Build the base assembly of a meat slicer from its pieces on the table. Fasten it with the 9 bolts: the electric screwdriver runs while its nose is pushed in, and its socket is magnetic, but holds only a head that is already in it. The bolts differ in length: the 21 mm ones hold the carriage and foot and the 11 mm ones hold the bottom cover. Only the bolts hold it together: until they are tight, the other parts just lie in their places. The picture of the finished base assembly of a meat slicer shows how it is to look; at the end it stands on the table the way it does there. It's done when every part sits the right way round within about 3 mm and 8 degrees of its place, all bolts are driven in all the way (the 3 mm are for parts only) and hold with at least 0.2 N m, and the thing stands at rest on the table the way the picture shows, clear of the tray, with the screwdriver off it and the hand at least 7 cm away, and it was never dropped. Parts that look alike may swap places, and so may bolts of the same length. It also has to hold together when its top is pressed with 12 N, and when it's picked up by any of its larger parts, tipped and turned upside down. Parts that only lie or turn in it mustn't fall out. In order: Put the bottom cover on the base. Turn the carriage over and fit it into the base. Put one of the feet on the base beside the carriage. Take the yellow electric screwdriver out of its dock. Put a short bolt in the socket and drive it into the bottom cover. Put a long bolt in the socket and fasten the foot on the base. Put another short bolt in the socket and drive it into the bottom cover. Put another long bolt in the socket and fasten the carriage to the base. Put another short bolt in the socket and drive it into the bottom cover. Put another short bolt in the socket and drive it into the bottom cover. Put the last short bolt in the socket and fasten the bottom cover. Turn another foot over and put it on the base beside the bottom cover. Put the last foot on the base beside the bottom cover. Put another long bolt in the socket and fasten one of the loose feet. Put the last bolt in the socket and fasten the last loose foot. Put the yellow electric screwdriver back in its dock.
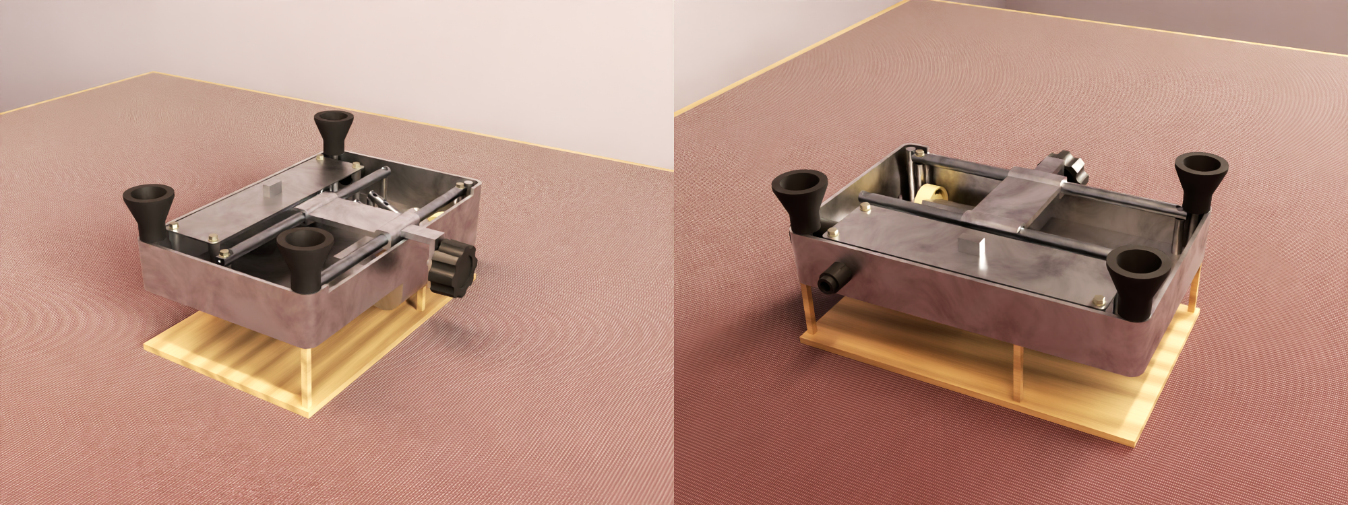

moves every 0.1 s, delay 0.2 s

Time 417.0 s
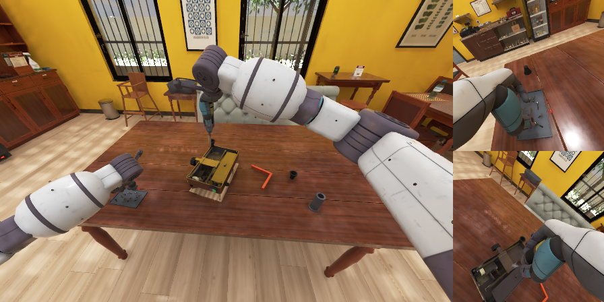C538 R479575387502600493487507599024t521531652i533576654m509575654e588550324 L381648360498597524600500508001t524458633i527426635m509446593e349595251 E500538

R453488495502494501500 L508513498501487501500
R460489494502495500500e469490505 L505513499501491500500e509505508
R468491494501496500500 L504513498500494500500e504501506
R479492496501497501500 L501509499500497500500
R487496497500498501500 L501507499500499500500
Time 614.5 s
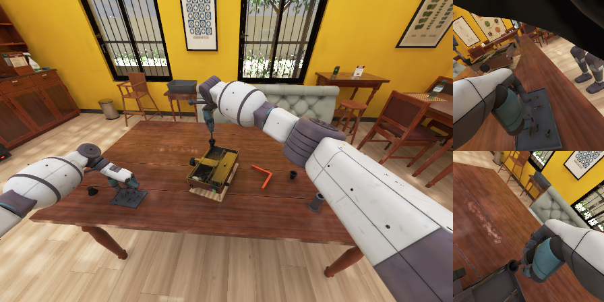C538 R478603436511599496475506596022t521531652i533575654m509574654e556556328 L379657362509598485400509497001t524457634i527426636m509446593e354589266 E500538

hold
hold
hold
hold
hold
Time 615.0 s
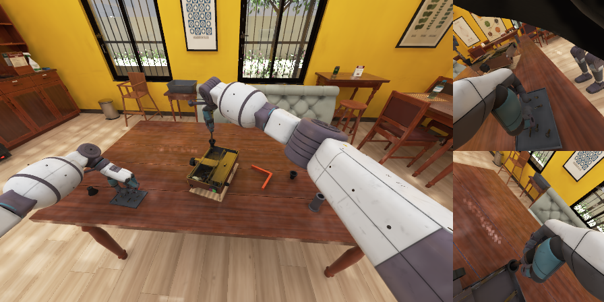C538 R478603436511599497474505596022t521531652i533575654m509574654e557557328 L379657362509598485400509497001t524457634i527426636m509446593e354589266 E500538

hold
hold
hold
hold
hold
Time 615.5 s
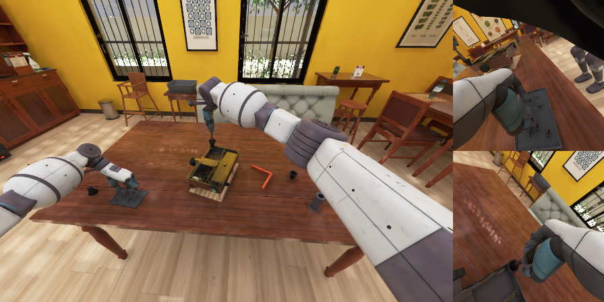C538 R478603436511599497474505596022t521531652i533575654m509574654e557557328 L379657362509598485400509497001t524457634i527426636m509446593e354589266 E500538

hold
hold
hold
hold
hold
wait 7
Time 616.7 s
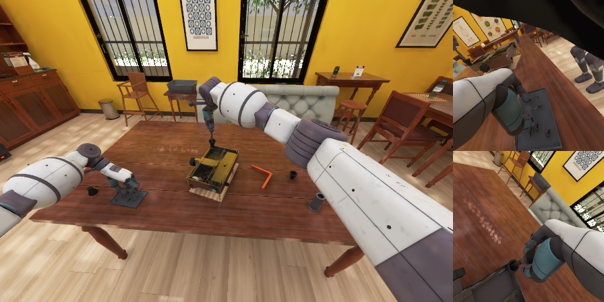C538 R478603436511599497474505596022t521531652i533575654m509574654e557557328 L379657362509598485400509497001t524457634i527426636m509446593e354589266 E500538

hold
hold
hold
hold
hold
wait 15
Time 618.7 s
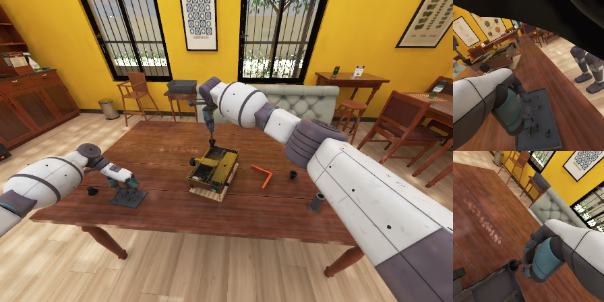C538 R478603436511599497474505596022t521531652i533575654m509574654e557557328 L379657362509598485400509497001t524457634i527426636m509446593e354589266 E500538

hold
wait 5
R500500500
R500501500
R499503499
R499504499
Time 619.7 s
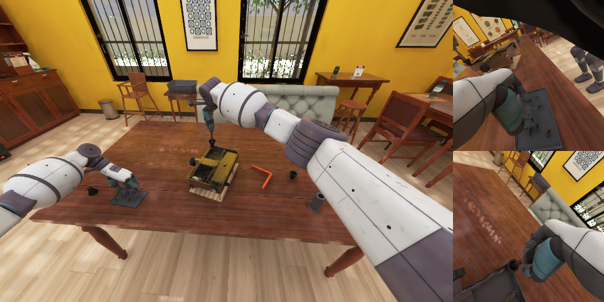C538 R478604436511599497474505596022t521531652i533575654m509574654e557557328 L379657362509598485400509497001t524457634i527426636m509446593e354589266 E500538

R500505499m500492496
R500504500
R500503500
R500503500t503519495
R500504499m499493497
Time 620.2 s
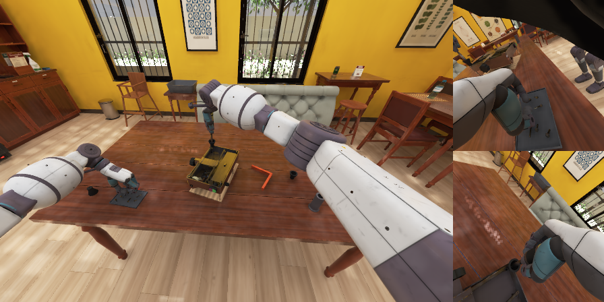C538 R478606436511599498474505596022t521531652i533575654m509574654e557558328 L379657362509598485400509497001t524457634i527426636m509446593e354589266 E500538

R500504500
R500504500
R499504500
R500504499
hold
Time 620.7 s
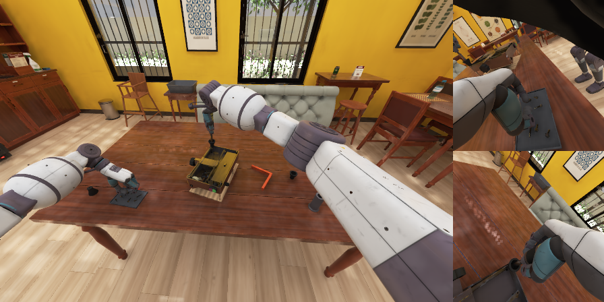C538 R477606436511599498474505596022t521531652i533575654m508573653e557559328 L379657362509598485400509497001t524457634i527426636m509446593e354589266 E500538

R501504499t502519495
hold
R502504500
R501504501
hold
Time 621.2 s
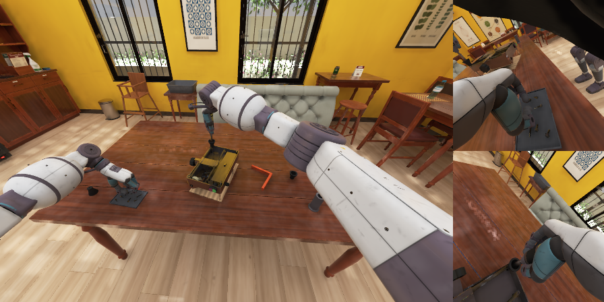C538 R477607436511599498474505596022t521531652i533575654m508573654e557559328 L379657362509598485400509497001t524457634i527426636m509446593e354589266 E500538

R500504501
hold
R500504500
hold
hold
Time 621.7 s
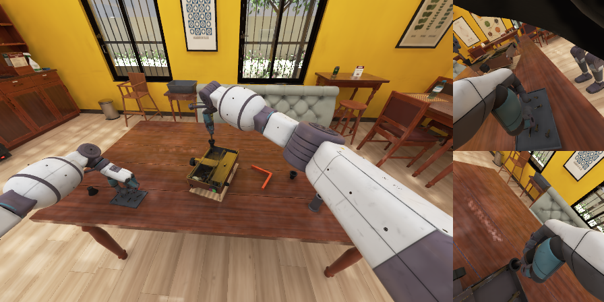C538 R477607436511599498474505596022t521531652i533574654m508573653e557559328 L379657362509598485400509497001t524457634i527426636m509446593e354589266 E500538

R501504500
hold
hold
R500504500
hold
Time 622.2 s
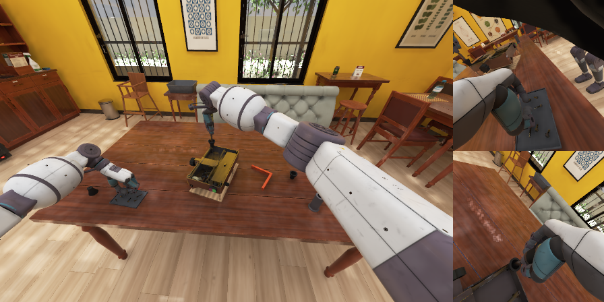C538 R477607436511599498474505596022t521531652i533574654m508573653e557559328 L379657362509598485400509497001t524457634i527426636m509446593e354589266 E500538

hold
R501504500
hold
R500504500
R500504500
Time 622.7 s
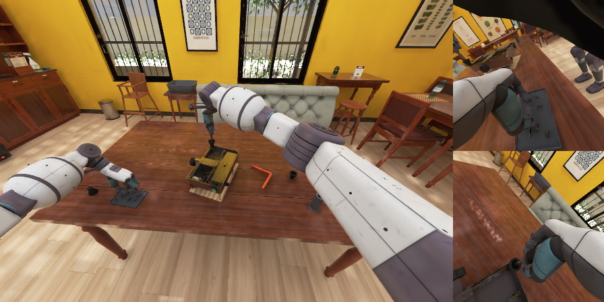C538 R477607436511599498474505596022t521531652i533574654m508573653e557559328 L379657362509598485400509497001t524457634i527426636m509446593e354589266 E500538

hold
hold
R501504500
hold
hold
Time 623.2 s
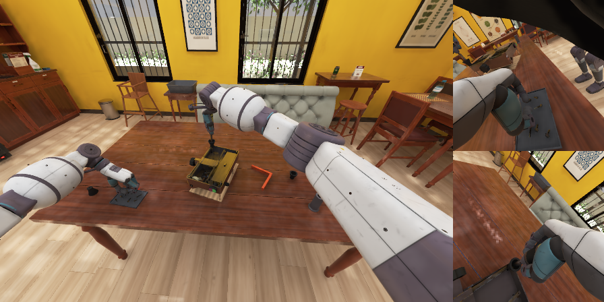C538 R477608436511599498474505596022t521531652i533574654m508573653e557560328 L379657362509598485400509497001t524457634i527426636m509446593e354589266 E500538

R500504500
hold
R500504500
hold
R501504500
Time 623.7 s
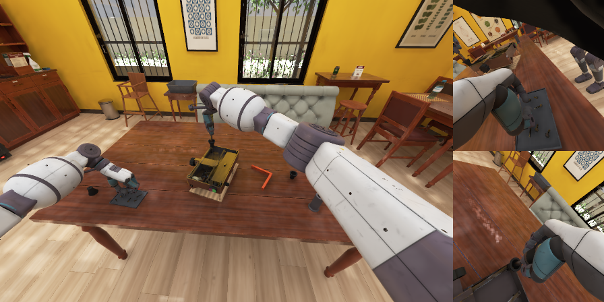C538 R477608436511599498474505596022t521531652i533574654m508573653e557560328 L379657362509598485400509497001t524457634i527426636m509446593e354589266 E500538

hold
hold
R500504500
hold
hold
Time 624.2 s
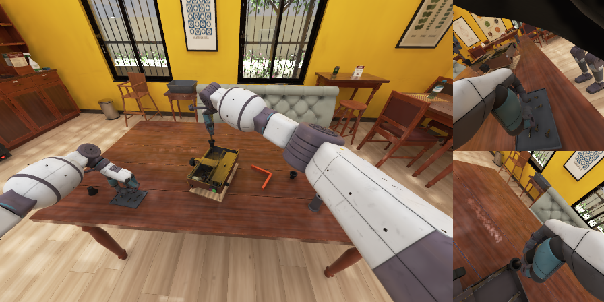C538 R477608436511599498474505596022t521531652i533574654m508573653e557560328 L379657362509598485400509497001t524457634i527426636m509446593e354589266 E500538

hold
R501503500499501500500t507520495
Rt507520495e501498500
hold
hold
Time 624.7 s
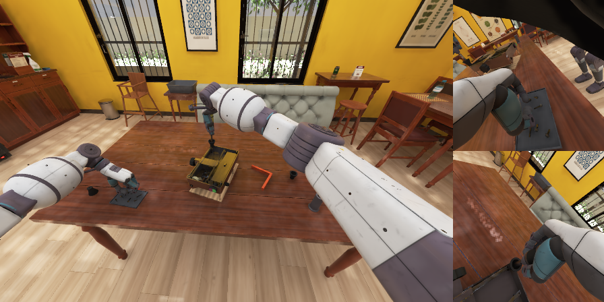C538 R477608436511599497474505596022t519531652i533573653m508574654e557559328 L379657362509598485400509497001t524457634i527426636m509446593e354589266 E500538

hold
hold
hold
hold
hold
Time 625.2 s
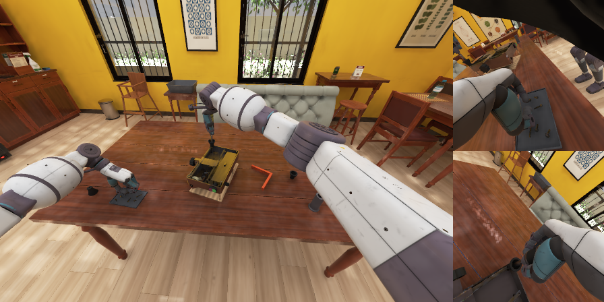C538 R477608436511599497474505597022t519531652i533574653m508574654e557559328 L379656362509598485400509497001t524457634i527426636m509446593e354589266 E500538

Rt506520495
hold
hold
hold
hold
Rt506520495
hold
hold
Rt507520495
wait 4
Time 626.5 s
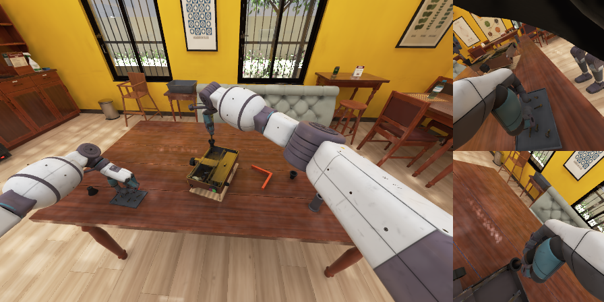C538 R477608436511599497474505597022t520531652i533574654m508573653e557559328 L379656362509598485400509497001t524457634i527426636m509446593e354589266 E500538

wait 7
L500499500
R500502499 L500496500
R500499499 L500492500
R500495499 L501486501500498500500
R500491499 L503482502500495500500
R500484499 L506480504500490500500
